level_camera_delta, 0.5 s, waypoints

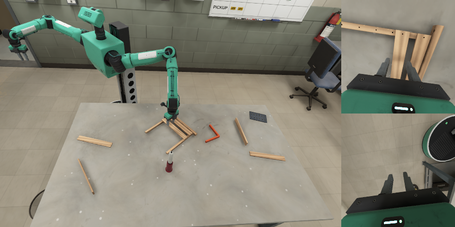R -1177 875 1370, 0 100 0, 100 0 9, 29. L 81 1071 911, 0 100 0, 75 0 66, 48. Base. Camera 1127, 6 73 68, 100 -8 0

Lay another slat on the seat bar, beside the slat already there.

R500500500 L503491481500561500522 B500500500
